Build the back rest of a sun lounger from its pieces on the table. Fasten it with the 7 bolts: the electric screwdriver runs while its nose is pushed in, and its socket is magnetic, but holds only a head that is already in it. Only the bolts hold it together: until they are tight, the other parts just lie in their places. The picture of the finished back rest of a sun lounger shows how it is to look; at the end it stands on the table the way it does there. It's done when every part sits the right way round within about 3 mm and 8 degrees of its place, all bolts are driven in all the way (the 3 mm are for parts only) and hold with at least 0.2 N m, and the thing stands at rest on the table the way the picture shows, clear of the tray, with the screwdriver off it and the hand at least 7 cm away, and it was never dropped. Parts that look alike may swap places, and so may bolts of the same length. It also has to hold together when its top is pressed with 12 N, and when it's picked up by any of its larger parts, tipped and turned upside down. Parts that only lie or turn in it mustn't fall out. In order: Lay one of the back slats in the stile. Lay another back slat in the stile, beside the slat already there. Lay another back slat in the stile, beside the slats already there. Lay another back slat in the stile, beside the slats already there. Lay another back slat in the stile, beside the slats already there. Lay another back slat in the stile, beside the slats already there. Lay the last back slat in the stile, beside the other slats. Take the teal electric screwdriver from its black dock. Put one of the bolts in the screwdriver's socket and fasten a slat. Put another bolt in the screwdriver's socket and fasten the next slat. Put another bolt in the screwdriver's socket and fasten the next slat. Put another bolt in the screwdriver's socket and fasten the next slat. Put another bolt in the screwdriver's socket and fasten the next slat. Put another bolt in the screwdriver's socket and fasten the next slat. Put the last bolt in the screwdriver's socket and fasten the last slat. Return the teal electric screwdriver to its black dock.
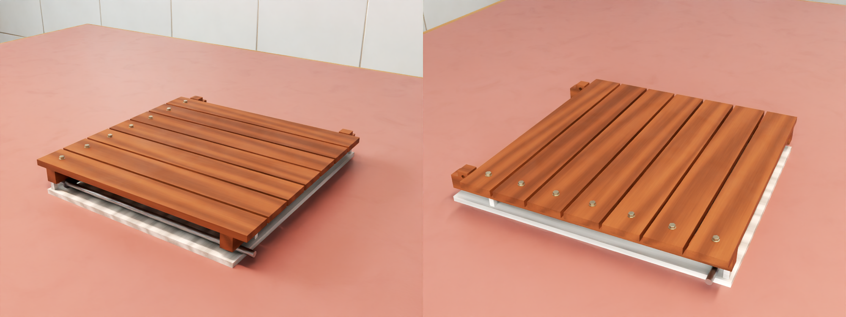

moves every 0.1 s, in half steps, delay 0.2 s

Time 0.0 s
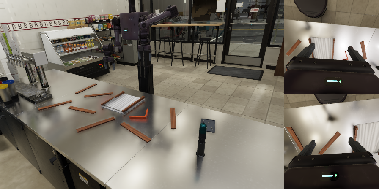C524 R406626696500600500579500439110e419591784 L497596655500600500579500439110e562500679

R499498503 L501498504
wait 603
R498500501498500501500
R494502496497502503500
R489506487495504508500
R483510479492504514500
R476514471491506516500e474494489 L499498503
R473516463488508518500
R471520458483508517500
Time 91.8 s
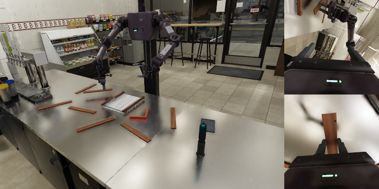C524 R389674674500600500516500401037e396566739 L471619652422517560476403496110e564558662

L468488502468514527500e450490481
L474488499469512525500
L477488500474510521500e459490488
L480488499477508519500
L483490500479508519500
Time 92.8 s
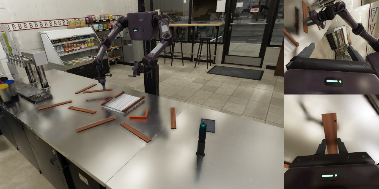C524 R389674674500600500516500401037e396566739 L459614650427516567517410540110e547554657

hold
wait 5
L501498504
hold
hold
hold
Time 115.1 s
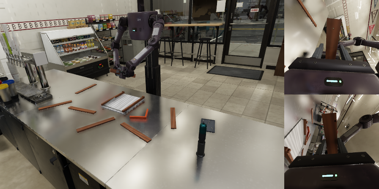C524 R453640690560485422525411537037e411583796 L429626674440515578525410537053e519562658

L501498502500500500460
L501498502500500500460
hold
hold
L501498504498500501460
L503498503498500501490
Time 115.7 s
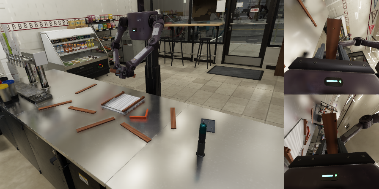C524 R453640690560485422525411537037e411583796 L428627674440515578525410537037e519562658

L503498503500500500490
L503498501500500500490
hold
hold
L501498504
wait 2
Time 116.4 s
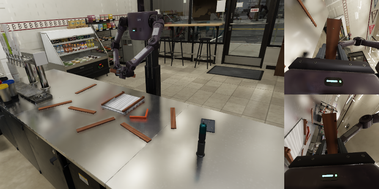C524 R453640690560485422525411537037e411583795 L428627674440515578525410537037e519562658

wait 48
R503498501500500500523
hold
hold
hold
R501500502
hold
hold
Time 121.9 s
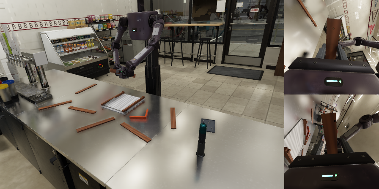C524 R453640690560485422525411537060e411583796 L428627674440515578525411537037e519562658

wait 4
R498500505
R494500511
R485502523
R476504533
R464510540503500503500 L503498501496500500500
R453512540507502508500 L506500498489502498500
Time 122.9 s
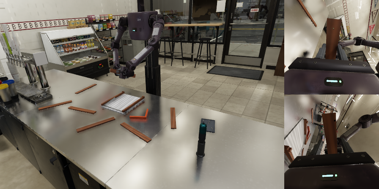C524 R451641694560485422525411537060e409582798 L429627674440515578525410537037e519562658

R441514536514502514500 L510504492477502496500
R430516529521504520500 L512506487466504494500
R417518519526506529500 L519508482454508492500
R411520513530506533500 L521508477444512489500e532472477
R406520511533506535500 L523510472439516487500
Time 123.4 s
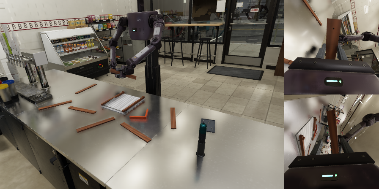C524 R434645703559504419538411524060e400573807 L430628672443534575524420555037e527559654

R403520510535508536500 L523510470439520487500
R402520512535508536500 L524510469440522484500
R402520512533508536500e464454497 L526508468442524482500
R403520514533508536500 L527508470445526480500
R403518514535508536500 L527512470448526477500
